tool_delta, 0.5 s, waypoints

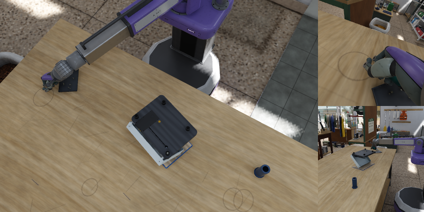R -581 1289 644, -17 93 -34, -81 7 59, 0, tips 36 65 102, 18 32 74, 6 29 74, -8 26 69, -21 28 71. Base. Camera 1300, -2 92 39, 100 2 0

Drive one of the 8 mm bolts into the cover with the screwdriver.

R505506497491499500500t498501500i500500499m500500500r499503484l503498476 B500500500
